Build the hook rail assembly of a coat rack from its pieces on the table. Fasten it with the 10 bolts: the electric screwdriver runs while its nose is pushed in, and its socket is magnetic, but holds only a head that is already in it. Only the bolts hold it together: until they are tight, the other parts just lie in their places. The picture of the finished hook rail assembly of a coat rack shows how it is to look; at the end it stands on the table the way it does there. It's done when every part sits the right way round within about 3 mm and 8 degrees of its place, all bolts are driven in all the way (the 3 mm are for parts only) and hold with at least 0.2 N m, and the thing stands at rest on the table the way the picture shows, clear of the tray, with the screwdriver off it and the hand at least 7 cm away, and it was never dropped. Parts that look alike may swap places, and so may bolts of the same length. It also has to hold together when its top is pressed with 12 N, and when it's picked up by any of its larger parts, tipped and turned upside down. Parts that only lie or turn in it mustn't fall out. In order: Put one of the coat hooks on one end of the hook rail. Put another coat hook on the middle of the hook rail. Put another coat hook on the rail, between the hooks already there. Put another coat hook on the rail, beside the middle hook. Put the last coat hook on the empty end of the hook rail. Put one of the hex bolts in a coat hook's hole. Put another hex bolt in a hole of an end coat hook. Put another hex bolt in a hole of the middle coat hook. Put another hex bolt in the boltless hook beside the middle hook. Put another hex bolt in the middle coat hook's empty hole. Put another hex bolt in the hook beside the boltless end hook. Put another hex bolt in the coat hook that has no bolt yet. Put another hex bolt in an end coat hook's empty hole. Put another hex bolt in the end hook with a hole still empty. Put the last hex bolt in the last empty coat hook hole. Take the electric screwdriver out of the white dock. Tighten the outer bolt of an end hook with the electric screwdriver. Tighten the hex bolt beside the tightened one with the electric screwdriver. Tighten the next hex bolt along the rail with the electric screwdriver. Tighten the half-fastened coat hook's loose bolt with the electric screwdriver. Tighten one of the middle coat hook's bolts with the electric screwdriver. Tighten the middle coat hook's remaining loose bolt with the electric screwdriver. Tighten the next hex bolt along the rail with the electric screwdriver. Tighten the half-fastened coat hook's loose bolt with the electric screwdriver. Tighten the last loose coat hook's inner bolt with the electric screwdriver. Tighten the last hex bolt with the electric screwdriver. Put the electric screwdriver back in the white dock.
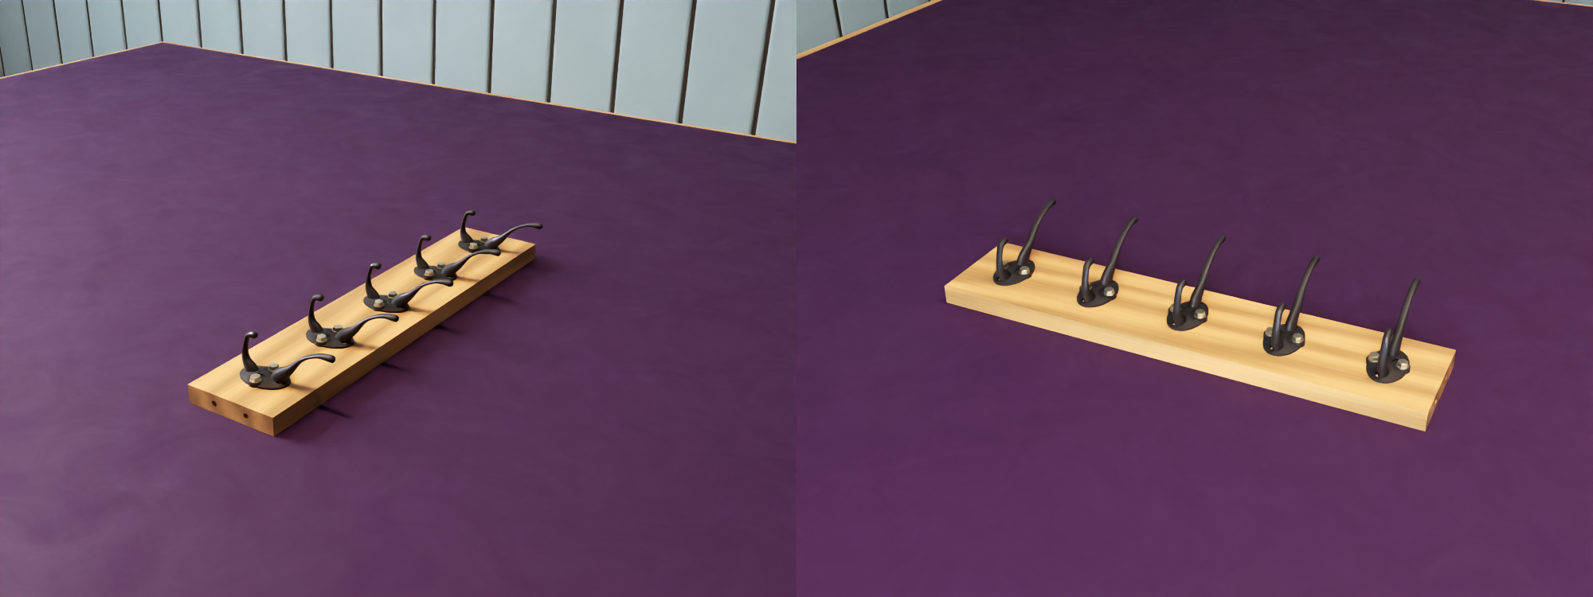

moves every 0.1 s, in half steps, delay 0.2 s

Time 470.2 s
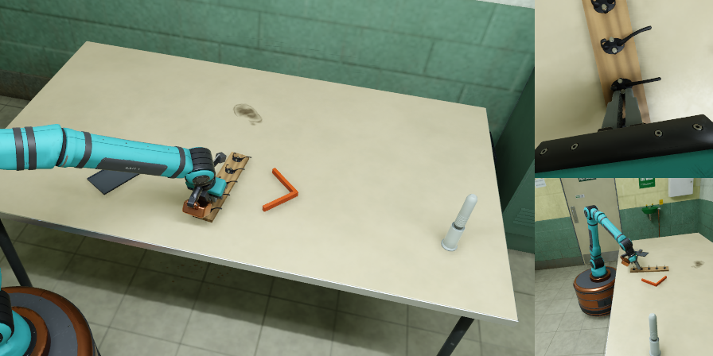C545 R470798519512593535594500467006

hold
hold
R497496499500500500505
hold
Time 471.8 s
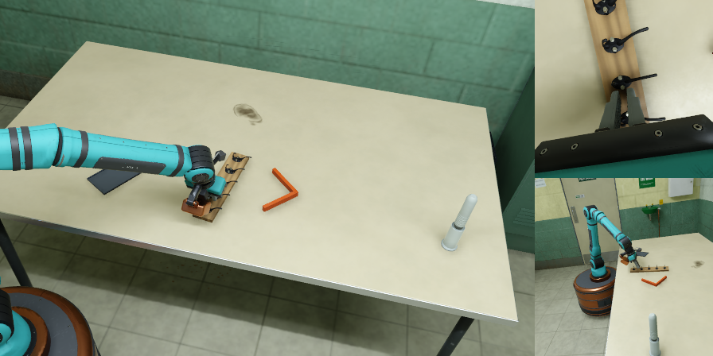C545 R470795518512593535594500467011

hold
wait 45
R498494501
R498484501
R500470500
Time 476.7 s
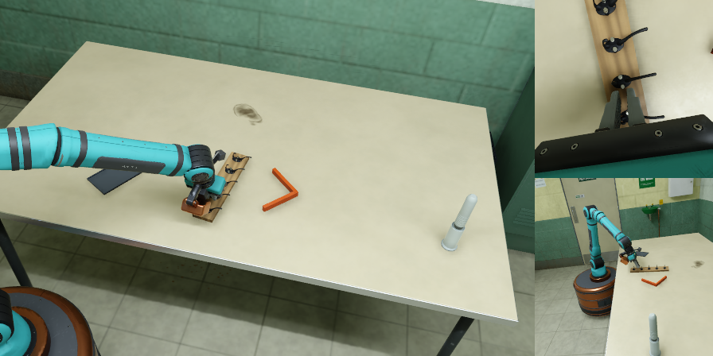C545 R469794518512593535594500467011

R500454500
R500444500
R498450501
R497462499
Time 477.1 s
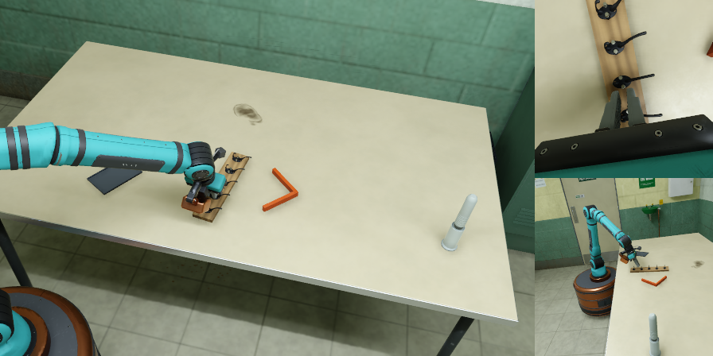C545 R470791518512593535594500467011

R497478499
R497488499
hold
hold
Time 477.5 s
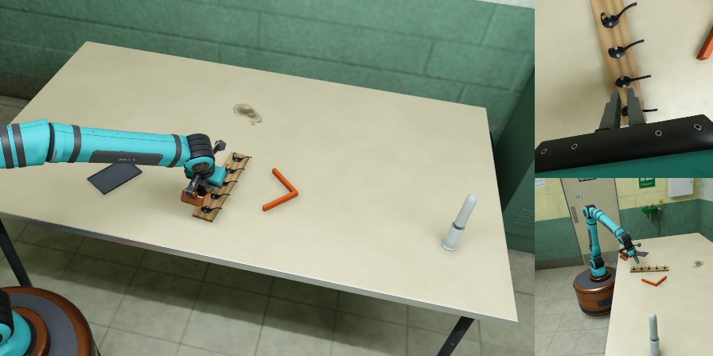C545 R470785518512593535594500467011

hold
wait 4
B501498500
B504492500
B508483500
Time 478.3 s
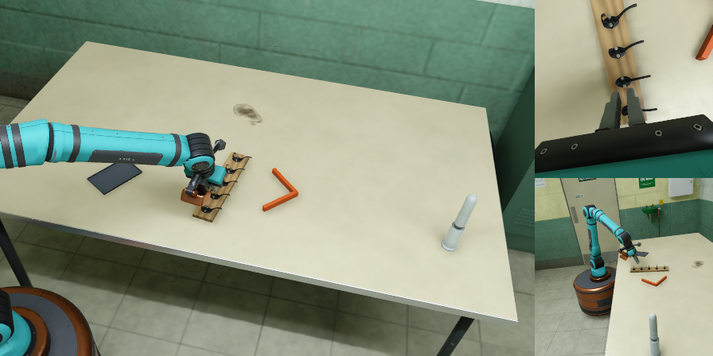C545 R470784518512593535594500467011

B512475500
B515467500
B518460500
B521453500
